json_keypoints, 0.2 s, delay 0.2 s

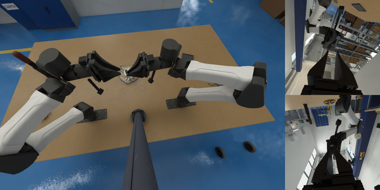R 174 15 239, -7 100 0, -99 -7 -9, 11. L 166 59 275, 8 -100 3, 99 8 -15, 24. Camera -103 -9 621, 38 -6 -92, -15 -99 0
{"right": {"points": [182.3, -104.4, 239.2, 188.9, 16.4, 240.1, 158.3, 14.2, 237.2]}, "left": {"points": [156.2, 178.3, 272.1, 187.9, 60.5, 271.9, 144.2, 57.0, 278.7]}}

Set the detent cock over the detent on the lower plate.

{"right": {"points": [182.4, -104.4, 239.3, 184.0, 16.1, 239.7, 163.4, 14.6, 237.7]}, "left": {"points": [160.4, 159.9, 269.4, 191.8, 42.0, 267.5, 148.7, 38.5, 274.5]}}
